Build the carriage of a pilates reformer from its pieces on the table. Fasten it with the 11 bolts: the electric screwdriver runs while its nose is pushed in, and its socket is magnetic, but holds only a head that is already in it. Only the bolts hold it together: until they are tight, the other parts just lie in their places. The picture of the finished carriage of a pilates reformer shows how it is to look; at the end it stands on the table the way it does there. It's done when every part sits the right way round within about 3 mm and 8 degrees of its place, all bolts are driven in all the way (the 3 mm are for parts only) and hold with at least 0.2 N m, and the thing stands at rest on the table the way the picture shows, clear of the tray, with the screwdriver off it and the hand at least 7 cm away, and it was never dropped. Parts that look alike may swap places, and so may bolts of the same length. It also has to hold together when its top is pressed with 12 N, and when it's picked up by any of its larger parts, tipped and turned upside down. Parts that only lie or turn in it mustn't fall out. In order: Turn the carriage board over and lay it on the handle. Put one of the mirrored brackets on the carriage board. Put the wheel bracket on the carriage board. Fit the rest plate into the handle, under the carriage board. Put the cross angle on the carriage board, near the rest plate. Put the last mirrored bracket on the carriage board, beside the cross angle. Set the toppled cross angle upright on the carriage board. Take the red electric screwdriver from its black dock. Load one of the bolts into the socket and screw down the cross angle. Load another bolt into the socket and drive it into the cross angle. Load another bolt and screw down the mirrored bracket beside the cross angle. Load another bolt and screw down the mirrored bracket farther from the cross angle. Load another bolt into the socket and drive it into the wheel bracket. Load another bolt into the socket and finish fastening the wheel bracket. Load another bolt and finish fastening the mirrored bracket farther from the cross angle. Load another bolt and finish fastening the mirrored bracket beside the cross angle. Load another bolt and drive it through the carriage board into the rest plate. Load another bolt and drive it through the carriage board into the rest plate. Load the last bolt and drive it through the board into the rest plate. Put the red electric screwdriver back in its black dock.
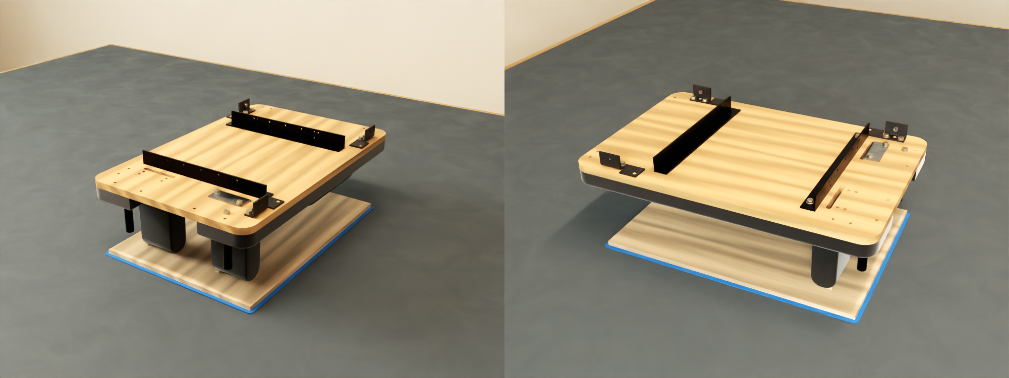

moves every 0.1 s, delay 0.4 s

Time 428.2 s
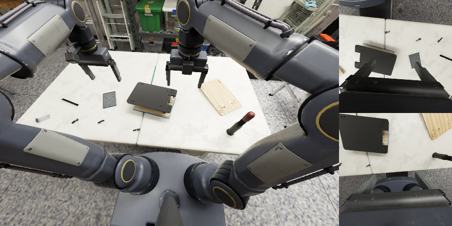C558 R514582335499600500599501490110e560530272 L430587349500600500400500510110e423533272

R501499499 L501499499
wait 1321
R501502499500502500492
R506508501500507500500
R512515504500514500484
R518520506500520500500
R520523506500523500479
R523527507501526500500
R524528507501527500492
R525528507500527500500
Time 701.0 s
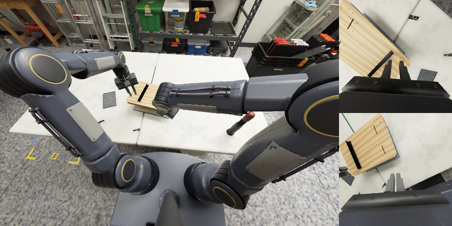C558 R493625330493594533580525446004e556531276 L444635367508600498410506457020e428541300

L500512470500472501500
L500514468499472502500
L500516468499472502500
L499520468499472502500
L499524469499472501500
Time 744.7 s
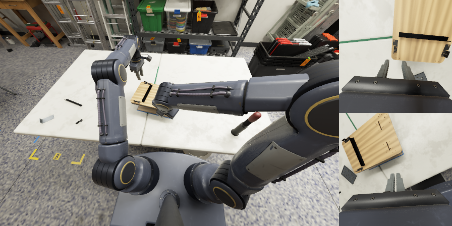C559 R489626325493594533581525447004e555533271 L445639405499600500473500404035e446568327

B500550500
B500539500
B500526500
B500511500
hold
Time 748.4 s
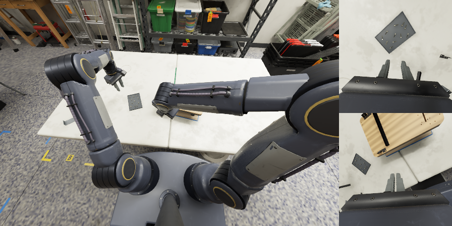C558 R494623329494594533580525445004e556529274 L417643391500600500454500411031e429553319

L458506473500507500500
L458507473500507500493
L457507473500506500500
L460506475500506500500
L460505476501507501500
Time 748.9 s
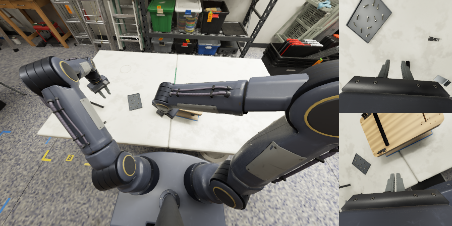C558 R494623329494594533580525445004e556529274 L392648378500600500442500419034e418552313

L460505476501507501500
L459507476500506500500
L459509475500506500503
L460509474500507500500
L460508474500507500497
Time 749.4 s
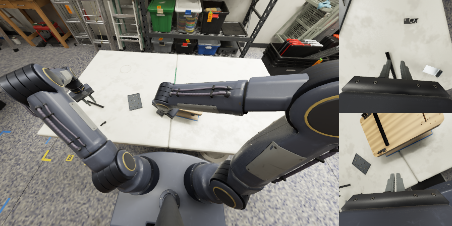C558 R501624328493594533580525446004e564530274 L376653362500600500433501426027e416556306

L458507474500506501500
L458506475500506501496
L462507476500506500500
L465508477500506500500
L470506481500505501500
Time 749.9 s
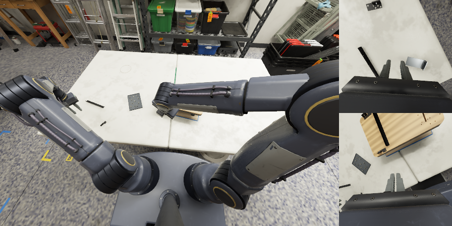C558 R501624328493594533580525446004e564530274 L354658349501600500424501435027e405562302

L478503487500504501500
L489501494
hold
hold
hold
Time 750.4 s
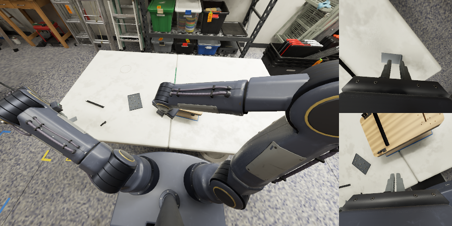C558 R501624328493594533580525446004e564530274 L334662337501600500418500443023e395573298

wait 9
L501500499
L500506499
L499512499
L498516500
L498516500
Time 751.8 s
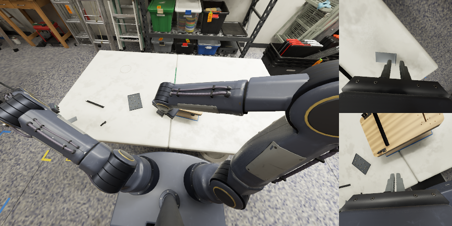C558 R501624328493594533580525446004e564531274 L331662336500600500417500445023e394575298

L499513500
L501508499
L501503499
hold
hold
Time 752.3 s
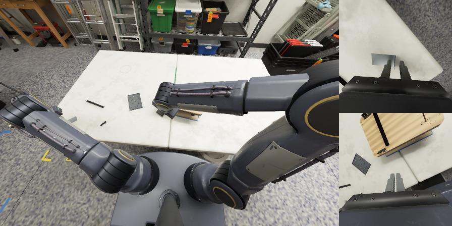C558 R501624328493594533580525446004e564531274 L330670336500600500417500445023e392579299

L501499499501500500478
hold
hold
hold
hold
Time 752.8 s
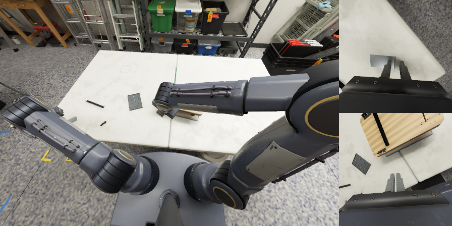C558 R501624328493594533580525446004e564530274 L330672336500600500417500445023e392581299

hold
hold
hold
hold
hold
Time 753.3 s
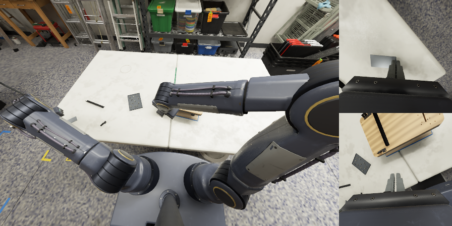C558 R501624328493594533580525446004e564531274 L330672336500600501417501445001e391580299

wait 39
R501498499500500500514 L501497499
R501489502499500501500 L503491499499499500500
R501478506497501501528 L506483500499498499500
R501468510495501501500 L514478501497494498500
R500462512494501501534 L523479501494490495500
R501458515494502502500 L535480502491485493500
R501458517494502502513 L544482501489481491500
R501461519493502502500 L549482505488480490500
R500465522492502502500 L551483508487479489500
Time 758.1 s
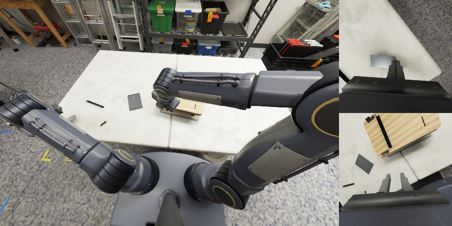C558 R501614331492596528579523444034e567531274 L334665337502600497420500439001e393577299

R499469527490503502500 L552483509487478488500
R499474530489503502500 L550484507487478489500
R498485533488503503500 L550484506487478489500
R498496534487504503500 L551483506486478488500
R499511531488504503500 L553484506487478488500
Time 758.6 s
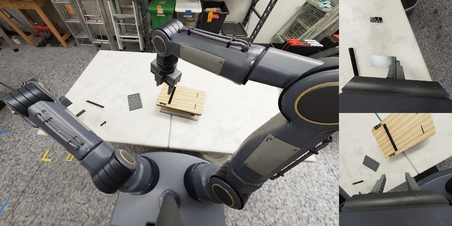C558 R501593342489598515577518438054e566532279 L358656340523595481446496416001e401571305

R500522526490503503500 L555485505487478489500
R500532523491502503500 L554485506487478489500
R499536522492502502500 L553486508487478489500
R498533519494502502500 L550486510487478489500
R499526515495502501500 L549483511487478488500
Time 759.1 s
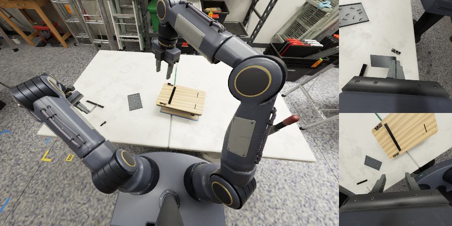C559 R494591356485599495573508432054e549545297 L376652341548584474479483404001e401570307

R501514507 L550482511488478488500
R501504501 L550484510488478489500
L550484510487478489500
L550485511487478489500
L548485511488478490500
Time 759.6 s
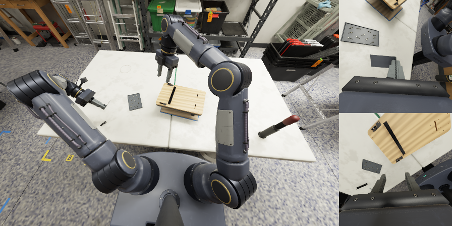C559 R493609368481596481570500429054e544558311 L406643346574564482514458410001e405565306

L548484510488478490500
L548484510487478489500
L547485511487478489500
L546485512487478490500
L547484513487477490500
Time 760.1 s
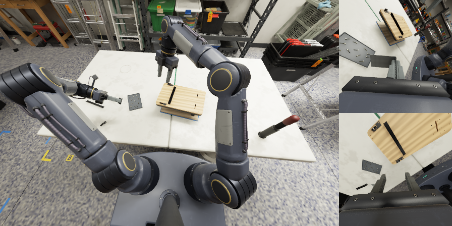C559 R493609368481596482570500429054e544559312 L432635352589546502536434434001e411556303

L547485512488478490500
L547486512488478490500
L547485512488478490500
L546485513488478489500
L545485512488478490500
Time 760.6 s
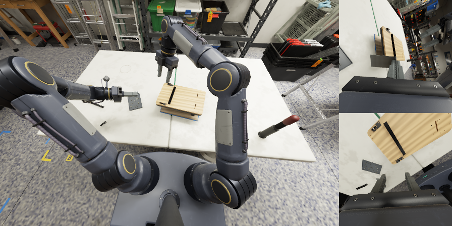C559 R493609368481596482570500429054e543559312 L457628359590532529541414469001e417548296

L543486511488479490500
L536488507489482492500
L528492505492486494500
L518495502495492497500
L507499500498497499500
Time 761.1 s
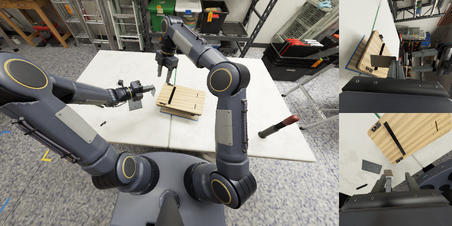C558 R488610370481596482570500429054e539560313 L476621368578526557528404504001e419543291

hold
hold
hold
hold
hold
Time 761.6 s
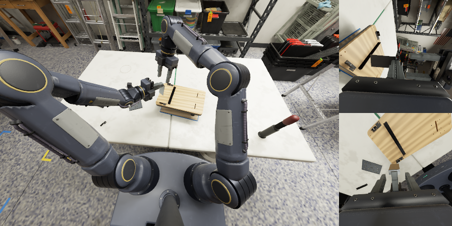C558 R488610370481596482570500429054e539560314 L486619370570527567519404519001e423540290

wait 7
R499503498
R497510497
R495514497
R495515497
R495513498500501499500
R497509498
R499505499
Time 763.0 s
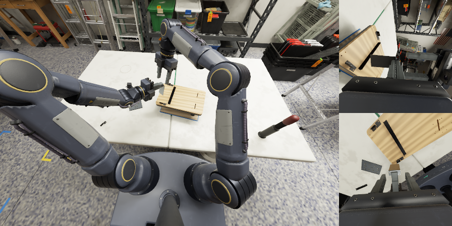C558 R491607371481596482569500427054e542555313 L490614371571526565519404518001e426536292

R501502499
hold
hold
R501499499501500500460
R501499499501500500460
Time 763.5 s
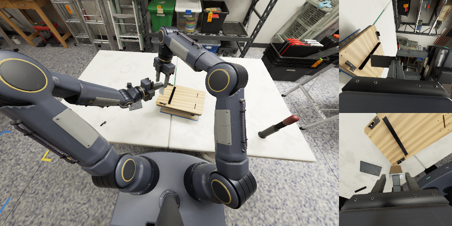C558 R485619369482597482569499428054e538561314 L486619370570526567519404519001e423540290

R500499499500500501460
hold
R500499499500500500460 L501499499
hold
hold
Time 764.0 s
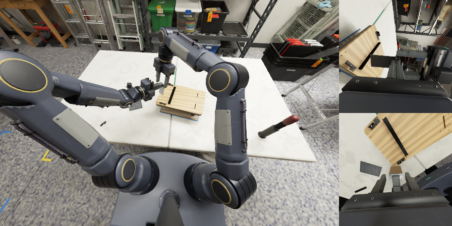C558 R489614370482597483568500427054e541556314 L490614371571526565519404518001e426536292

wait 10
L502499499501500500520
hold
L501499499500500500500
hold
hold
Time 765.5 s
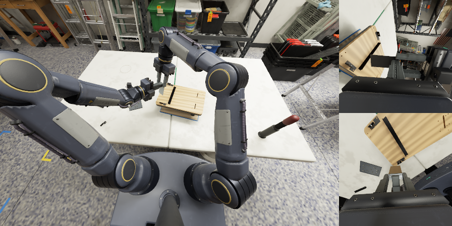C558 R485619369482597482570500428038e538561314 L486619370570527567519404519001e423540290

L501499499
L500499498
L495497493
R502499499 L489495487
R504499499501497500500 L482492480
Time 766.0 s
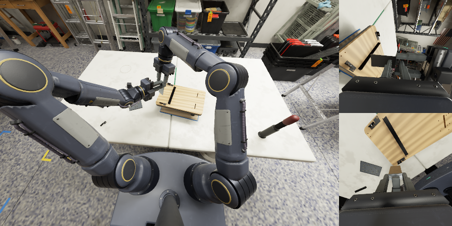C558 R485619369482597482569500428038e538561314 L486619370570526567519404519021e423541290

R507500499501494501500 L478490475
R512501500502489501500 L477490475
R519502501502483501500 L480492478
R525502502503478501500 L488495486
R528502502503475501500
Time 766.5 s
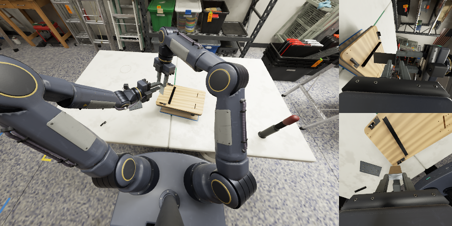C558 R485619369482597482570500428038e538561314 L483618367570526567519404519021e421539283

R529502503504474501500e517501502
R529504503504474501500
R529504502504474500500
R529503501504473500500
R528502502504473501500
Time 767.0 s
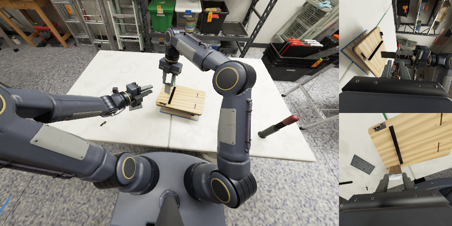C558 R500615371486597482589504454038e547555314 L477609358571526566519404518021e422532273

R528502504503474501500
R528503504503474501500
R528504503504473501500
R528503503504473501500
R528503503504473501500 L500499498
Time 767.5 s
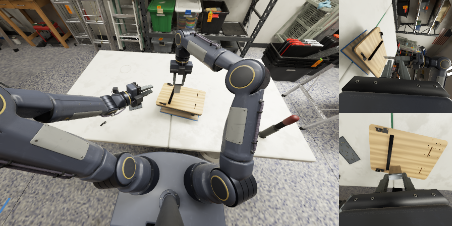C558 R514617373493598484600507497038e556555313 L477609358571526565519404518021e422532273

R527503504504474501500
R528503504504473501500
R527502503504473501500
R526503503504474501500e520502495
R525504503504474501500
